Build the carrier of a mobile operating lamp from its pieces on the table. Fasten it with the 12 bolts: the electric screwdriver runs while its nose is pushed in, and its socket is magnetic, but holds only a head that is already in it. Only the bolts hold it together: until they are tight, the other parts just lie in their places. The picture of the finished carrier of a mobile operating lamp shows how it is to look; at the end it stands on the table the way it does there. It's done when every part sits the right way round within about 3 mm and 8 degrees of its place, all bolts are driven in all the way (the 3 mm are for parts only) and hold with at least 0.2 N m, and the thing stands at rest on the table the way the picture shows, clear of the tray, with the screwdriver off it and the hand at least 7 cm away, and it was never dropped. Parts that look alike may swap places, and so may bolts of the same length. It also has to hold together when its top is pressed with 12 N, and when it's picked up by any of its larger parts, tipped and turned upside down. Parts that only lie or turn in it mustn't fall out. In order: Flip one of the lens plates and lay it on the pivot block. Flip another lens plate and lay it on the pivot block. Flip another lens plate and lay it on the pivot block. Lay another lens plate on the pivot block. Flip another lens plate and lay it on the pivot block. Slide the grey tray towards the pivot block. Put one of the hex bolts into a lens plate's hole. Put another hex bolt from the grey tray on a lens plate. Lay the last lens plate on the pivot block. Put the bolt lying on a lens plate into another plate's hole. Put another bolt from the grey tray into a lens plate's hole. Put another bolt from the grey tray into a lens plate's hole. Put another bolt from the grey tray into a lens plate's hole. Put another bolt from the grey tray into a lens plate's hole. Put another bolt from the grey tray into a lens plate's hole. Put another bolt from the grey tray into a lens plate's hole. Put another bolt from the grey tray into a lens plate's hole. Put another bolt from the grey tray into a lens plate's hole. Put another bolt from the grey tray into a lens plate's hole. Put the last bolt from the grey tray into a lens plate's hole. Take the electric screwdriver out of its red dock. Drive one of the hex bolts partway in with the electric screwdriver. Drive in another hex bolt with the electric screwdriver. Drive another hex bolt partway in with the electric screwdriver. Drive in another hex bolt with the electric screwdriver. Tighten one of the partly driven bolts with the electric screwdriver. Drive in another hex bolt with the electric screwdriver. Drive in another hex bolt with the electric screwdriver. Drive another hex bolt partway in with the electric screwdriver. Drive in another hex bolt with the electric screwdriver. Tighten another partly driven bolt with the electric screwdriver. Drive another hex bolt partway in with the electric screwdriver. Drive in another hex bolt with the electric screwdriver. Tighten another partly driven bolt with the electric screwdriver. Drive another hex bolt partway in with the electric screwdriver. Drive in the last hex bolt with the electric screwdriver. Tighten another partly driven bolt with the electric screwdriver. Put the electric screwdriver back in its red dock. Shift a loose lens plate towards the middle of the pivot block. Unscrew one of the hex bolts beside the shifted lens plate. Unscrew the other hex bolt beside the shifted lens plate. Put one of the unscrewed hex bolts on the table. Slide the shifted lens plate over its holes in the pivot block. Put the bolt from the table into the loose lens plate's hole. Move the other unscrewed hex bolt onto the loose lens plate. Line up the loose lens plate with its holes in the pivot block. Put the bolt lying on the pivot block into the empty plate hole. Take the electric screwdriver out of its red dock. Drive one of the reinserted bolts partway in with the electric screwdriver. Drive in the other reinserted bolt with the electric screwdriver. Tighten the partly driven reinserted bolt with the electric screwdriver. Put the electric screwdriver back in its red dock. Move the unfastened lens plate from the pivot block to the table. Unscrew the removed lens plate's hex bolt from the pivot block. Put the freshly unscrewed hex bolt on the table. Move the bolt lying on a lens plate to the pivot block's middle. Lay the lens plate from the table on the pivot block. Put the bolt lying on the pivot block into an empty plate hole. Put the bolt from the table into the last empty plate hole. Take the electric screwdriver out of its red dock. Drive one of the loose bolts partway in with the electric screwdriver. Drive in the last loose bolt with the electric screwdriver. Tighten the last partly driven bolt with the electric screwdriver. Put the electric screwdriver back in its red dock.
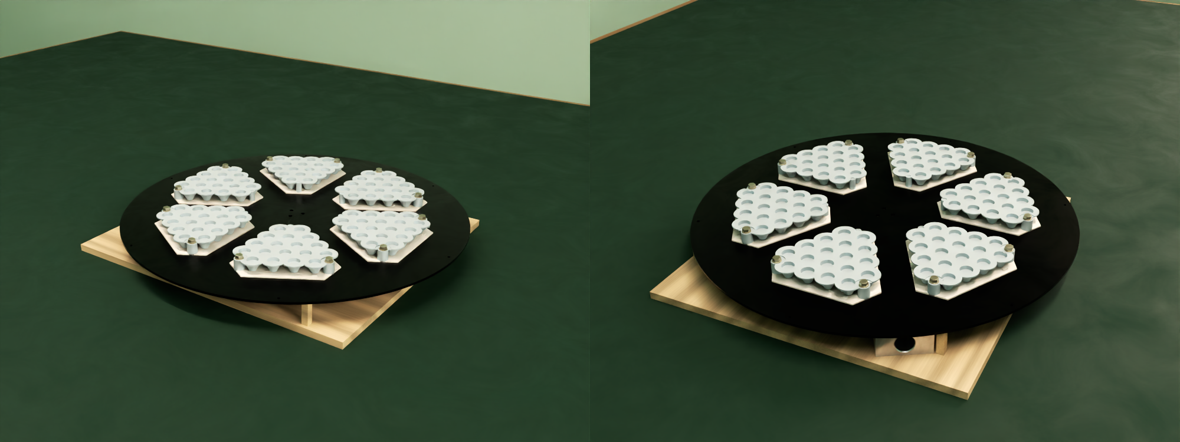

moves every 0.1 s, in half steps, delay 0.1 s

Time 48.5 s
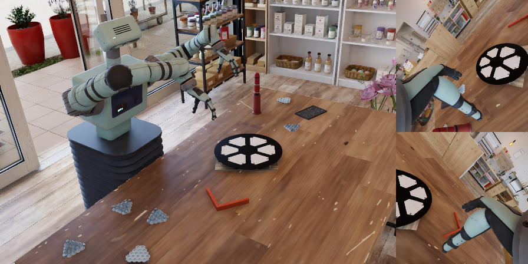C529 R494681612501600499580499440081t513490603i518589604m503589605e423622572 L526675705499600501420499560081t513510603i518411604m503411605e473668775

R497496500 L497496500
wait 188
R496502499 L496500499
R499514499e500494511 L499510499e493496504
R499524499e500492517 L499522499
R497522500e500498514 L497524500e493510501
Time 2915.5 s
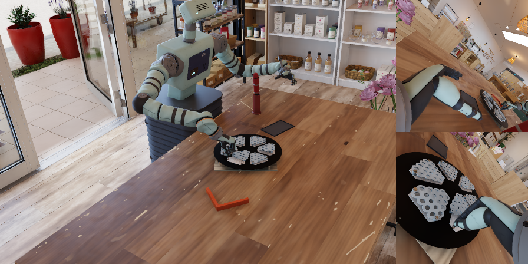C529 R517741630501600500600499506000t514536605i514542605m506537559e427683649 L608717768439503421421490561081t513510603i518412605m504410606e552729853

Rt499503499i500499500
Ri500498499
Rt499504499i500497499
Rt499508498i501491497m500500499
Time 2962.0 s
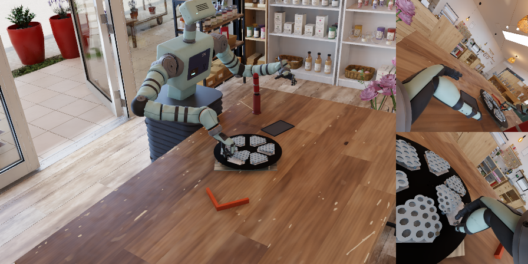C529 R517742629501600499579498439002t510529605i517550606m505537563e425686650 L607717768439503421421490561081t513510603i518412605m504410606e552729854

Rt503505499i499495499
Rt501509499i501491499
Rt500509498i501490498
Rt498506499
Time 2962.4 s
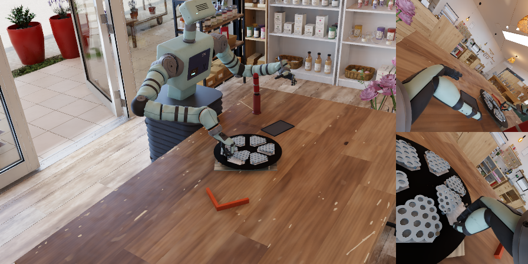C529 R517742629501600499580498439000t514533604i514547606m505537563e425686650 L608717768439503421421490561081t513510603i518412605m504410606e552729854

Rt498505499i501493498
Rt498505499
Ri502493498
Rt498506499
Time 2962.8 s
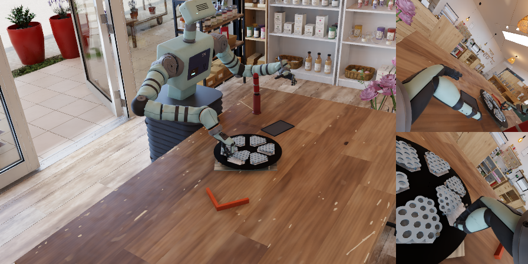C529 R517742629501600499580498439000t513535604i514546606m505537563e425686650 L608717768439503421421490561081t513510603i518412605m504410606e552729854

Ri503493498
hold
Rt498506498
Ri500496499
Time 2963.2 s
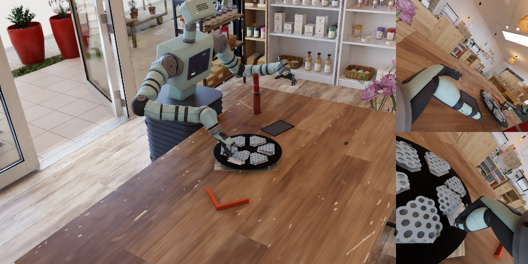C529 R517742630501600499580498439000t513535604i517541605m505537563e425686650 L608717768439503421421490561081t513510603i518412605m504410606e552729853

Rt493498500i503504501
Rt491497500i505505501
Rt492496500i504506501
Rt499496499i500506500
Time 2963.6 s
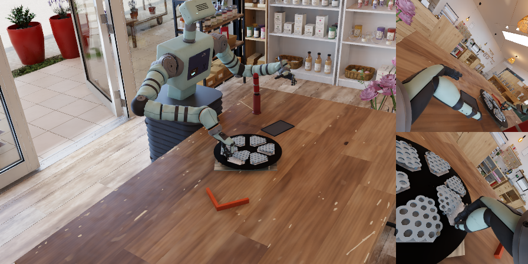C529 R517742629501600499579498439000t506533605i520544606m505537563e425686650 L608717768439503421421490561081t513510603i518412605m504410606e552729853

Rt506495500i495505500
Rt509496500i492504500
Rt508498500i494502500
Rt505503499i497497499
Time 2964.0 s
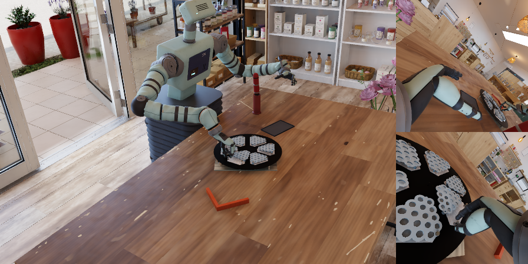C529 R517742629501600499579498439002t511528604i515550606m505537563e425686650 L607717768439503421421490561081t513510603i518412605m504410606e552729854

Rt502507499i500493499
Rt500510498i501490498
Rt498507499
Rt498505499
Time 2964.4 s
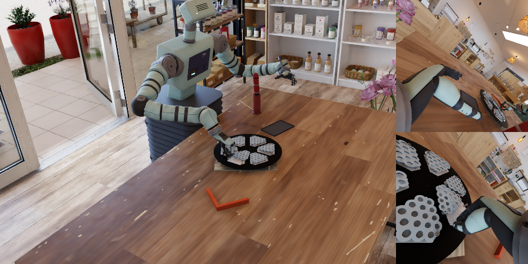C529 R517742629501600499580498439000t515534604i514546605m505537563e425686650 L608717768439503421421490561081t513510603i518412605m504410606e552729854

Rt498505499i501493498
Ri502493498
Rt498506498
Ri503493498
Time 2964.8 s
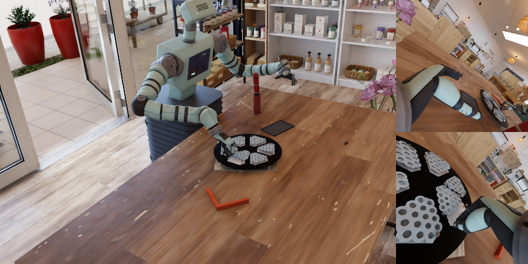C529 R517742629501600499580498439000t513534604i514545606m505537563e425686650 L608717768439503421421490561081t513510603i518412605m504410606e552729854

Rt498506498
Rt498506499
Ri501496499
Rt495499500i502503501
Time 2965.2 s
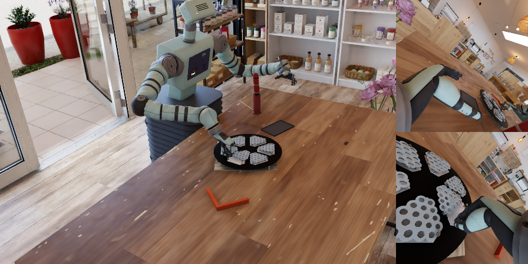C529 R517742629501600499580498439000t512535604i517541605m505537563e425686650 L607717768439503421421490561081t513510603i518412605m504410606e552729853

Rt492498500i504505501
Rt492497500i504506501
Rt497496500i501506501
Rt504495500i497506500
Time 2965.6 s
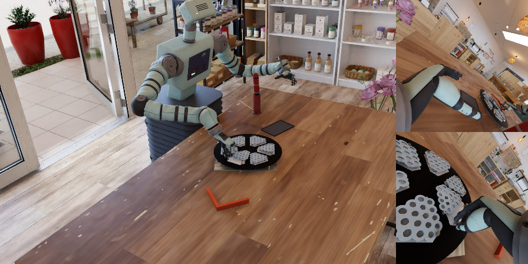C529 R517742629501600499579499439000t505533605i521545606m505537563e425686650 L608717768439503421421490561081t513510603i518412605m504410606e552729853

Rt509495500i493505500
Rt509497500i493503500
Rt506501499i496499500
Rt502506499i499494499
